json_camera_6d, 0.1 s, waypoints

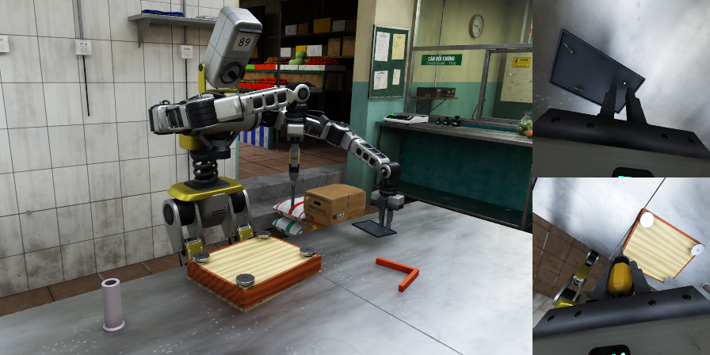R 87 -48 1294, -2 97 25, -9 25 -96, 31. L 446 177 1582, -2 97 25, 72 19 -67, 17. Base. Camera 587, 2 -97 -25
{"right": {"position": [0.087, -0.048, 1.294], "rotation": [0.996, 0.040, -0.082, -0.090, 0.251, -0.964], "gripper": 0.031}, "left": {"position": [0.446, 0.177, 1.582], "rotation": [0.694, -0.168, 0.700, 0.720, 0.186, -0.669], "gripper": 0.017}, "base": [0.000, 0.000, 0.000]}

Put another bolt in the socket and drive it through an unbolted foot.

{"right": {"position": [0.088, -0.049, 1.294], "rotation": [0.997, 0.041, -0.066, -0.074, 0.249, -0.966], "gripper": 0.000}, "left": {"position": [0.445, 0.176, 1.582], "rotation": [0.702, -0.169, 0.692, 0.712, 0.189, -0.676], "gripper": 0.017}, "base": [0.000, 0.000, 0.001]}
